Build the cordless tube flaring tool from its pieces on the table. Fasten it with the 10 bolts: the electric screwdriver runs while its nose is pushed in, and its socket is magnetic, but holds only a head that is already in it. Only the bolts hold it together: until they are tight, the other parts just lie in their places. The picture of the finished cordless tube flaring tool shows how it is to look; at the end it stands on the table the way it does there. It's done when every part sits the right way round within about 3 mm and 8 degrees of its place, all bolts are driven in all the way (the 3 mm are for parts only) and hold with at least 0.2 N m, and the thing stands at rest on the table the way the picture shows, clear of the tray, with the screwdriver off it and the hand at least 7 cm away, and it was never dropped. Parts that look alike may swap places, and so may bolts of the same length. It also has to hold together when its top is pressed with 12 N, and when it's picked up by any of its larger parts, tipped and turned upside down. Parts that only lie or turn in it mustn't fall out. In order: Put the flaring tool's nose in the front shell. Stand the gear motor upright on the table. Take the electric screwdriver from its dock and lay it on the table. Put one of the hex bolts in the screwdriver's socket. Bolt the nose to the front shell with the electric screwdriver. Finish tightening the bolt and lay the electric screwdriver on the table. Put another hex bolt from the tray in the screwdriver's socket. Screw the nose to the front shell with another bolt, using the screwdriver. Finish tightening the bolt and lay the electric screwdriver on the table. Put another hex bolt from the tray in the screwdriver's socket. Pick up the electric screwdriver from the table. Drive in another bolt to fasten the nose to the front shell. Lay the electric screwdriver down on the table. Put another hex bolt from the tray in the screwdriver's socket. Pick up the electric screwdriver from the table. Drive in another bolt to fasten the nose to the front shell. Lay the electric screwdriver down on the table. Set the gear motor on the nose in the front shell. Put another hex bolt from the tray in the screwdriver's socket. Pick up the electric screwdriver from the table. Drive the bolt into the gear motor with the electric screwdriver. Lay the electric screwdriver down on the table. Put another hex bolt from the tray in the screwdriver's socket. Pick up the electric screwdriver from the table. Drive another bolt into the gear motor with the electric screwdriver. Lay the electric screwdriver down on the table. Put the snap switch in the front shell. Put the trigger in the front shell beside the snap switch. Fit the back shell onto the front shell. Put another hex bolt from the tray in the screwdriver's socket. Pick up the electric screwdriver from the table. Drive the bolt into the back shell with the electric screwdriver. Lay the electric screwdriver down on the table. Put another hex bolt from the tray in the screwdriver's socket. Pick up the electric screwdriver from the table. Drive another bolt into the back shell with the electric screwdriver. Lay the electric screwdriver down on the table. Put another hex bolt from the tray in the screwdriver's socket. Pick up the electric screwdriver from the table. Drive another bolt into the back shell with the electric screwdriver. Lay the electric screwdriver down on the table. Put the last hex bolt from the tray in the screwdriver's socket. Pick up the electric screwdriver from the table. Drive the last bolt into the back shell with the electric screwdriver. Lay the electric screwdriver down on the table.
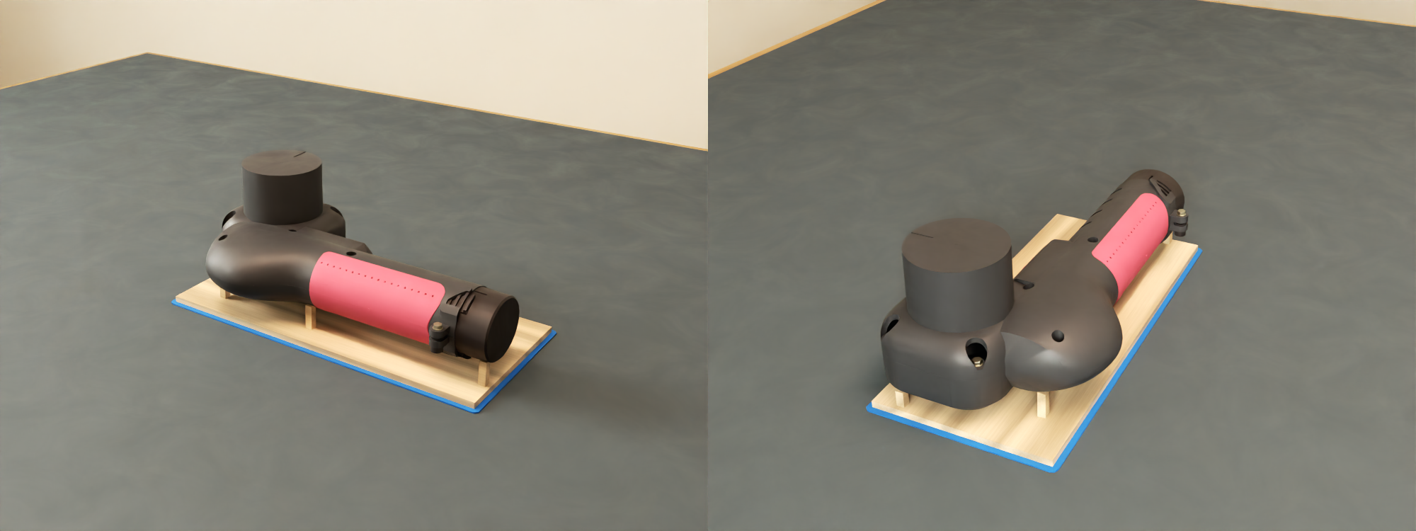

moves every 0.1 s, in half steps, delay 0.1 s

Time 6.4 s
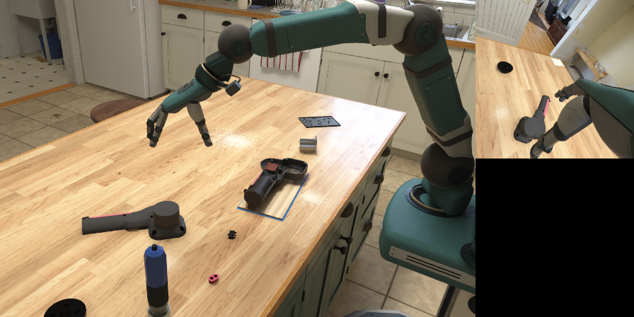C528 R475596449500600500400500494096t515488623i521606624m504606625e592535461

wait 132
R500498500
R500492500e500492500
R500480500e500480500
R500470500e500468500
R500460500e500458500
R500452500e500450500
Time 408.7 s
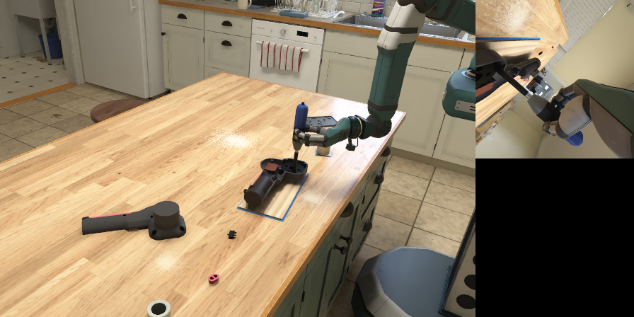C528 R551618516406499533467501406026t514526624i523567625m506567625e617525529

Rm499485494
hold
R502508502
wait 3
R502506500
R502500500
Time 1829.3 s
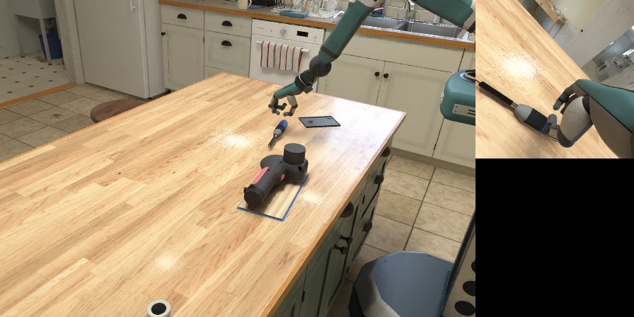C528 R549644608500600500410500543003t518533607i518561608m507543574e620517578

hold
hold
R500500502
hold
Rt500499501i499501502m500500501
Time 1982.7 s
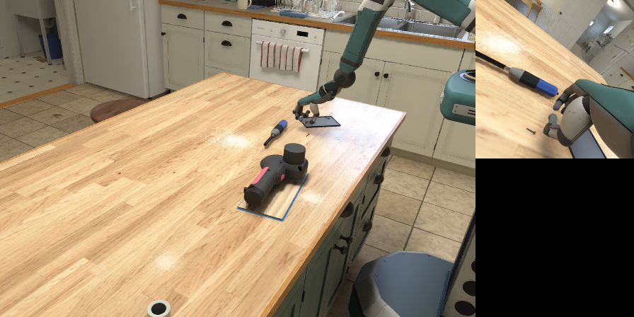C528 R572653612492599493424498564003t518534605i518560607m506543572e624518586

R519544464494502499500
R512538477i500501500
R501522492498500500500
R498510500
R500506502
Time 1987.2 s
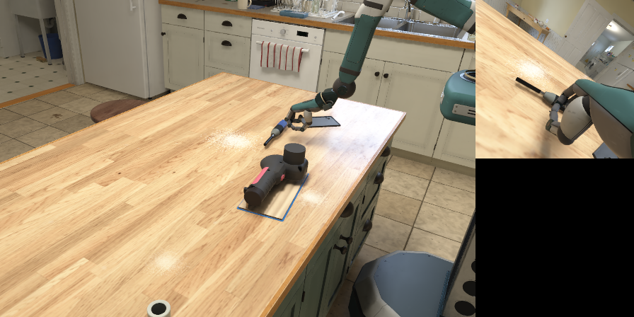C528 R555651589475597495416481550000t518539606i520552608m506545562e615521572

R430504427506482523500
R430502425506482523500
R431502424504482522500
R436512434504486518500
R442530453503490514500
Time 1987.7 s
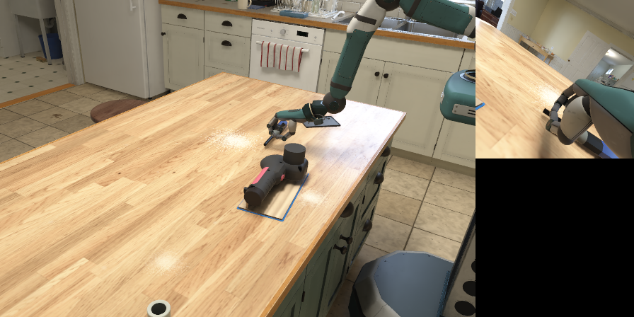C528 R538651572460592495414465537000t518539606i520552608m506545562e610528564

R454538478501494510500
R468532501499500506500
R483518515500502502500
R497508516
R503502510500502500500
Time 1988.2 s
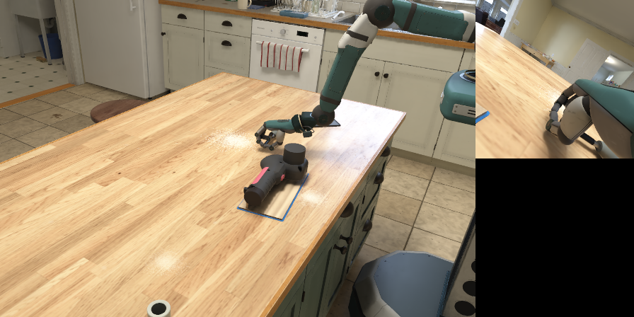C528 R529658570455589495415459534000t518539606i520552608m506545562e606540561

Ri501496497
hold
R500500502
hold
hold
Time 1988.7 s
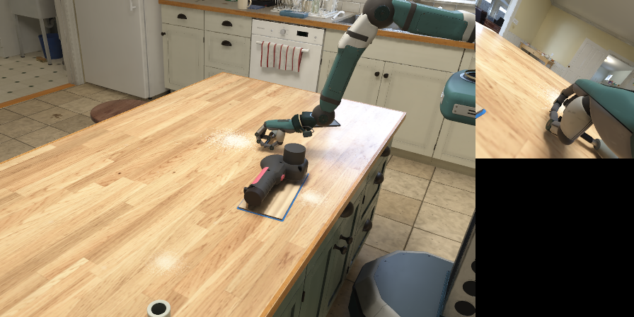C528 R529658571455589495416459535000t518540606i520552608m506545562e606540562

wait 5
Rt501504498i500495497
hold
hold
hold
hold
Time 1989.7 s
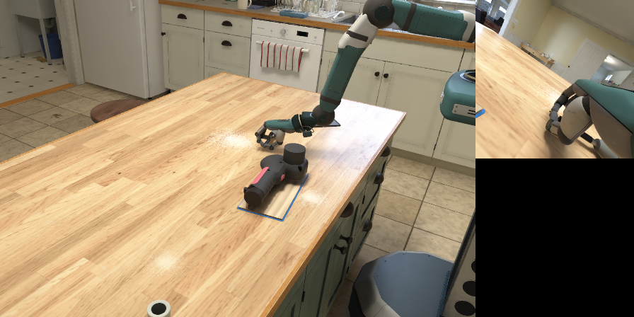C528 R529658571455589495416459535000t518539606i519552608m506545562e606540562

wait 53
Ri501495496
hold
hold
hold
hold
hold
hold
hold
hold
hold
hold
hold
hold
hold
hold
hold
Rt500503499
hold
hold
hold
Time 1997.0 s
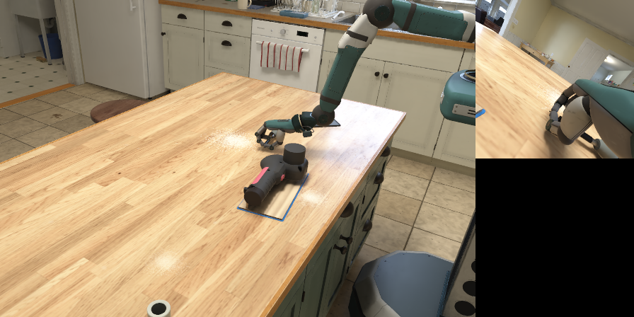C528 R529658571455589495416459535000t518539606i519552608m506545562e606540562

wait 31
R502500502
R504500502
R504500504
hold
R500500504500500502500
R500500502502500504500
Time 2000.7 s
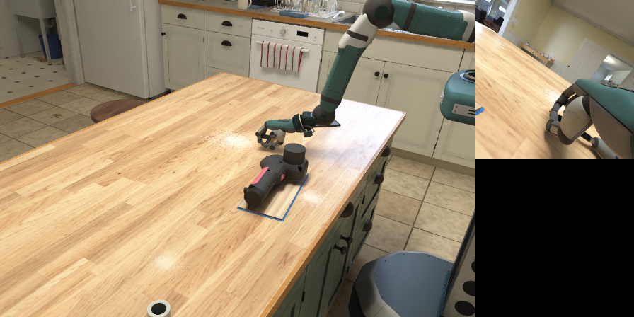C528 R530659572455589495416459535000t518539606i519552608m506545562e606540562

R500498502
R502496500502500504500
R504498500502500504500
R506502501501500506500
hold
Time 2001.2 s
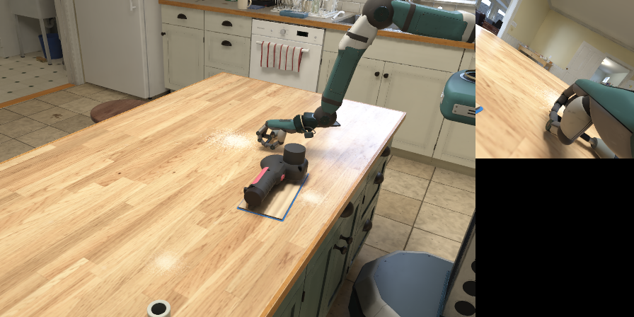C528 R530658572452588496417456535000t518539607i519552607m506545562e606541562

R500502502502500504500
R498502502504500504500
R498500502501500506500
hold
hold
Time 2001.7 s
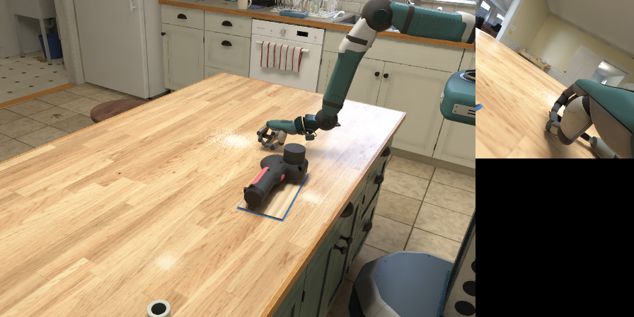C528 R530658573448585498419452534000t518539607i520552607m506545562e606543562

R500502500
hold
hold
Rt501504498
Ri501495497
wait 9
R500500500
Rt500505497
hold
hold
